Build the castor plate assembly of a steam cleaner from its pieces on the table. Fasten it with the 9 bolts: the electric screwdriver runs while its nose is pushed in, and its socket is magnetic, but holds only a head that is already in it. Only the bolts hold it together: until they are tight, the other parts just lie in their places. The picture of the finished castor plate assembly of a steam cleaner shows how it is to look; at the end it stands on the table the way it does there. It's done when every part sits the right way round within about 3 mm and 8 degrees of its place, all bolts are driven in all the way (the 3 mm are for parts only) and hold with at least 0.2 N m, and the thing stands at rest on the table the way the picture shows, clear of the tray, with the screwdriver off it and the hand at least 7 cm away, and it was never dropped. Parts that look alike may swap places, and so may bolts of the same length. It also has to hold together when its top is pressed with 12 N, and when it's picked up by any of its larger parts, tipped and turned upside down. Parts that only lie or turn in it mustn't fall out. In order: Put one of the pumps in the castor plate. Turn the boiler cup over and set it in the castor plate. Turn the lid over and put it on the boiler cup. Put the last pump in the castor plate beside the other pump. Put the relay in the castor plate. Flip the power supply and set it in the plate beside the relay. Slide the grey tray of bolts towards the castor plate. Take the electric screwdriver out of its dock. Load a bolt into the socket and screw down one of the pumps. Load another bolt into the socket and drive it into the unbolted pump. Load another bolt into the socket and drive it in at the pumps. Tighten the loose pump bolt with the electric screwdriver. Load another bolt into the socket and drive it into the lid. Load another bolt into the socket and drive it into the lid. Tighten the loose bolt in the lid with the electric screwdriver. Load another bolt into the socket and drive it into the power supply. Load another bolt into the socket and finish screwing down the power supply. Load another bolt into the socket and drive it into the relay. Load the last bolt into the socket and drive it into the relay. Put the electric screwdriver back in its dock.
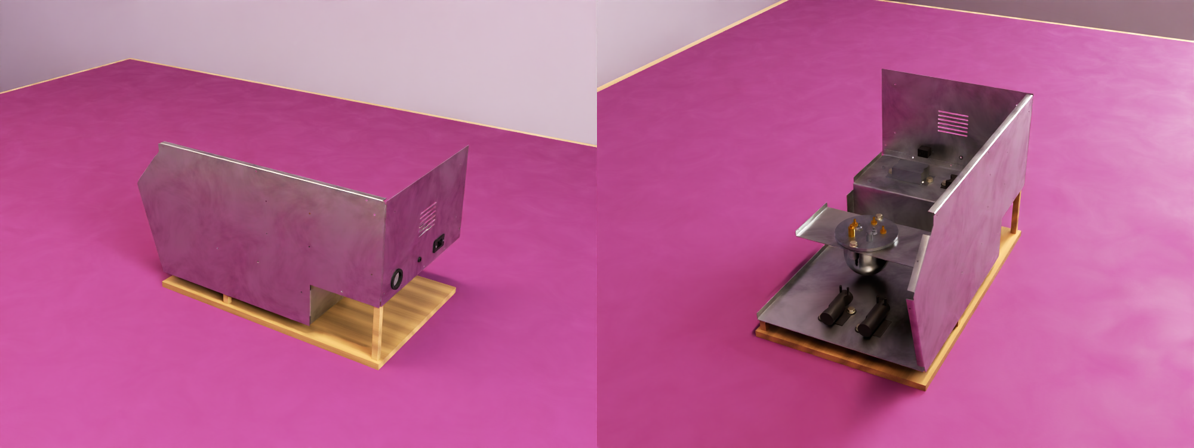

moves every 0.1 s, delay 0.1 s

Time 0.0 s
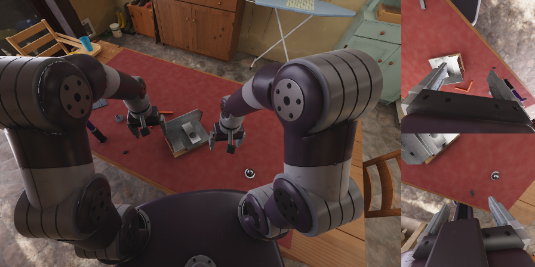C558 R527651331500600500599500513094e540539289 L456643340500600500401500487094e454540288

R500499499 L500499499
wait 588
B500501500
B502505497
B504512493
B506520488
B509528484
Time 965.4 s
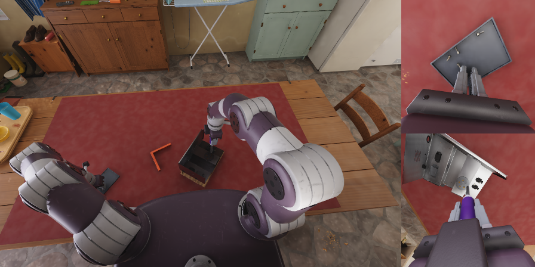C558 R519688359500600500483500599030e534582312 L371738314500600506597499523011e390614298

hold
L501499499500500501496
hold
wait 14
L501499500
L501499502
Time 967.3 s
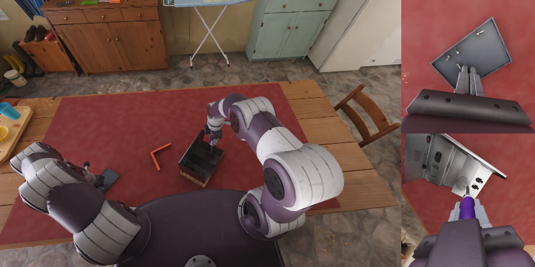C558 R519688359500600500483500599030e534581312 L371738314499600506597500523007e390614298

L501499504
L501499505
L501499505
L501499506
L501499507
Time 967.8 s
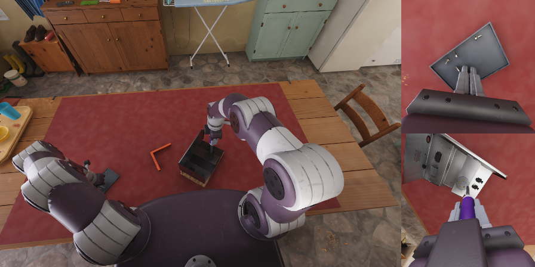C558 R519688359500600500483500599030e534582312 L371738316499600506597500523007e391614300

L500498507
L500498507
L500498506
L501499506
L501499506
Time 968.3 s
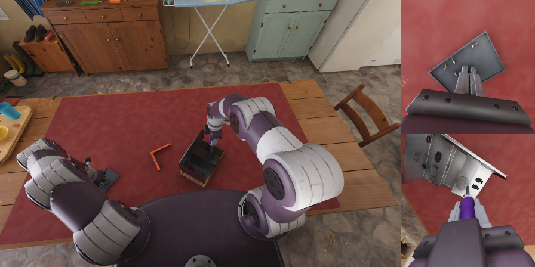C558 R519688359500600500483500599030e534581312 L371738320499600506597500523007e392615302

L501499505
L501499504
L501499502
L501499501501500500505
hold
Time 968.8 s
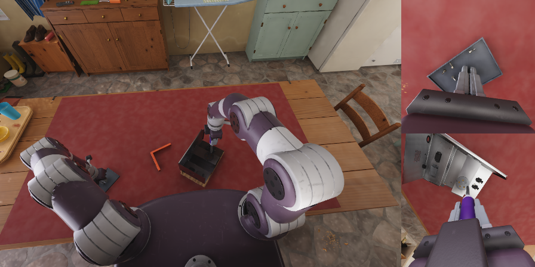C558 R519688358500600500483500599030e534581312 L371738323499600506597500523008e392616303

hold
L500497499
L500494499
L502488493497500499500
L504482485493500498503
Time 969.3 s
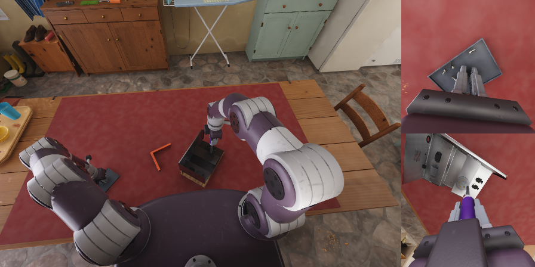C558 R519688358500600500483500599030e534582312 L371736322499600506597499523012e392613302

L504480481491500498500
L504483482491500498495
L503488487493500499500
hold
hold
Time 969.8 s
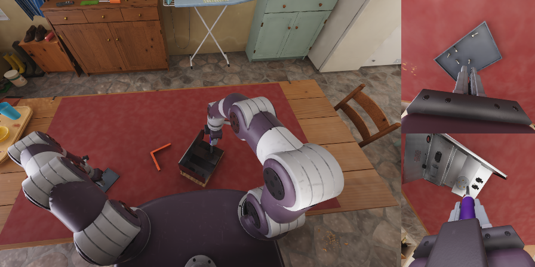C558 R519688359500600500483500599030e533581312 L372729315502600493597500523009e392607303

hold
hold
hold
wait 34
L501501500
L502505500
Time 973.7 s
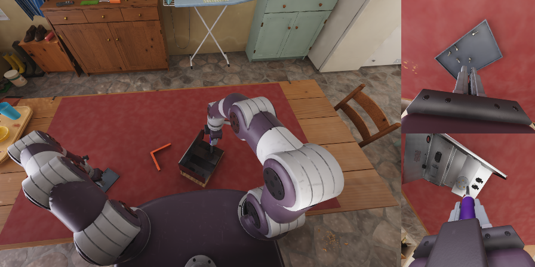C558 R519688359500600500483500599030e534581312 L373729315502600493597500523009e392607303

L502510501500499500500
L501513501
L501513501
L501512500
L501508499
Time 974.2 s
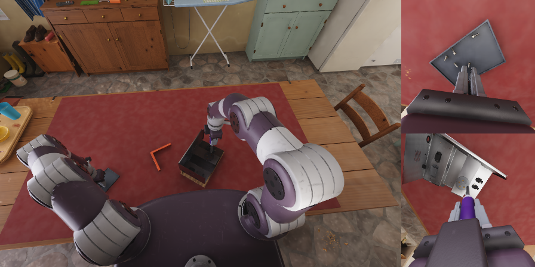C558 R519688358500600500483500599030e534581312 L373736316502600493597499523009e392614303

L502505498
hold
hold
hold
L501499499500500500503
L501499499500500500503
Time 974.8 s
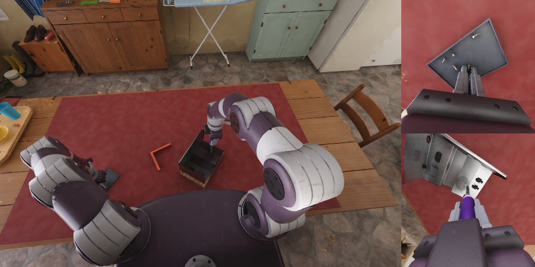C558 R519688359500600500483500599030e534581312 L373737316502600493597500523009e392615303

L501499499500500500495
hold
hold
L501500500
hold
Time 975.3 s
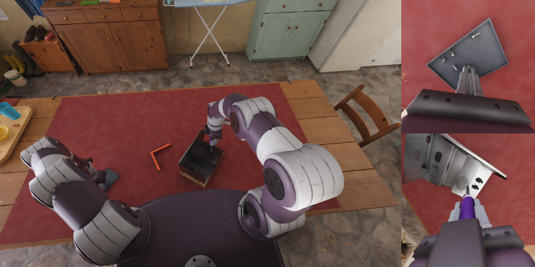C558 R519688359500600500483500599030e534581312 L373737316502600493597499523003e392616303

L501500499
L501500499500500500495
hold
hold
hold
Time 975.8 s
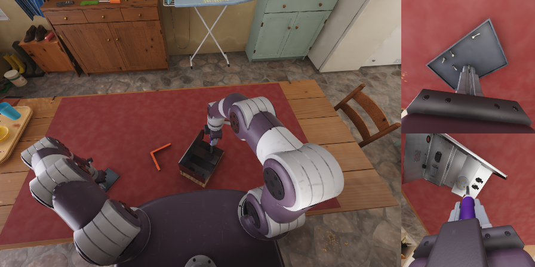C558 R519688359500600500483500599030e533581312 L373738316502600493597499523002e392616303

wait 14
R501496499 L502497500
R501493499 L503493501501501500500
R501487499 L504488502502506498500
R501481498 L507484502504511496500
R502473498 L512480503506518493500
R503466499 L517478506509524490500
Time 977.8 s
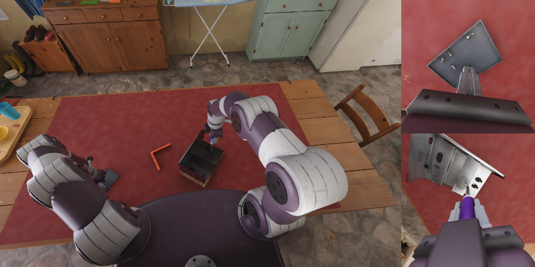C558 R519682358499600500483499599030e534577309 L375733317505600496599495512002e392609303

R502459499e503474491 L521478508510529488500
R499454499e501467493 L523479509512532487500
R495455498499503501500e500466496 L525482510513533487500
R492462497498507502500e499472498 L529485511513532488500
R486472496497513503500e497480501 L534486514514529490500
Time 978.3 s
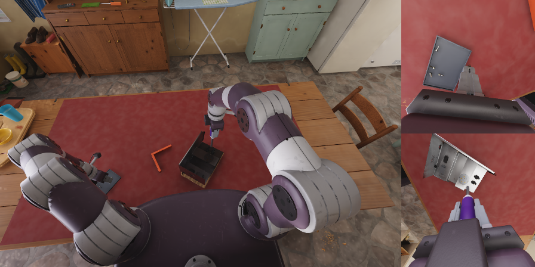C558 R518668358499600500486500599030e535569305 L386730321527596506588478458002e392610302

R480482496495518505500e494486506 L539486516515526491500
R475490494494522506500e492490509 L543489517515523492500
R472495493494524507500 L546492518515522492500
R470498493494526507500e492497508 L549493518515521493500
R469500493493526507500 L551493517516520493500
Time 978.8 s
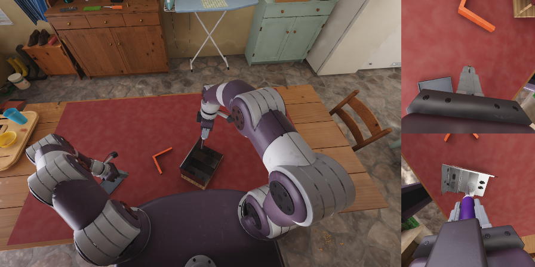C558 R505668356488599493522510597031e531571308 L407731330545589513557483420002e399615307

R469499495493526508500 L546493516514518494500
R470498495493526508500 L539496514512516495500
R470496495493526507500 L529495511509512496500
R469497494491526506500 L520495507507508497500
R469498493489525506500 L511496504504504498500
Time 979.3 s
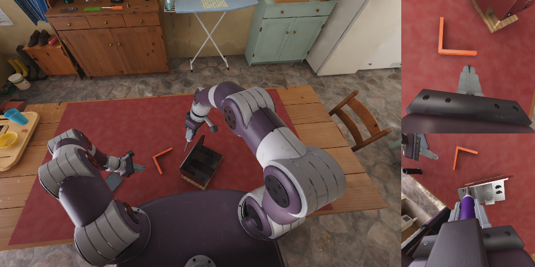C558 R489670353472595489561526575031e527573310 L426731337556581517532498405002e406617312

R470498493488525506500
R470498493487524505500
R470498493486524505500
R471499492485524505500
R471498493486524505500
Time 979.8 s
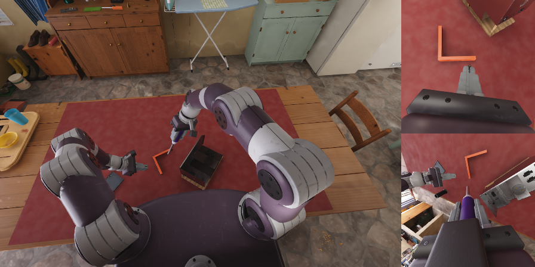C558 R473670350458589483582545534031e523576312 L428730338557580517530499405002e407617312

R472498494486523505500
R473498495486522505500
R476506495487520505500
R480516496490517504500
R487527497494512503500
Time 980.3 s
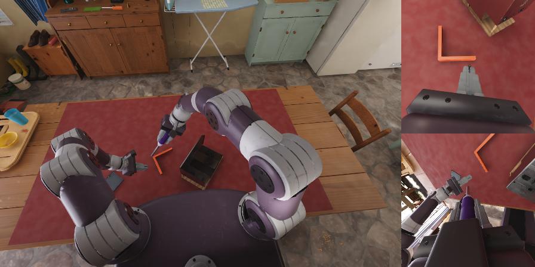C558 R458672347444581480583555489031e518581314 L428730338557580517530499405002e407617312

R492537498497507502500
R497540499498503501500e490529513
R500537500
R501528500
R502519499
